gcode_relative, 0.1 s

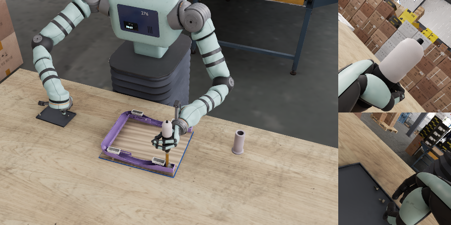R 411 -221 18, -5 -18 -98, -98 -19 8, 2, tips 15 29 91, 15 51 92, 5 36 62. L 592 285 177, 71 -70 1, -70 -71 3, 0, tips 13 -31 102, 17 -37 103, 4 -36 101. Base. Camera 1477 688 1132, -71 -28 -64, -37 93 1

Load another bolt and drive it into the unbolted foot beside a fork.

T1 G91 G1 X0.2 Y-1.0 Z-1.3 A0.0 B0.0 C0.0 S2.3
T2 G91 G1 X-0.1 Y0.0 Z0.8
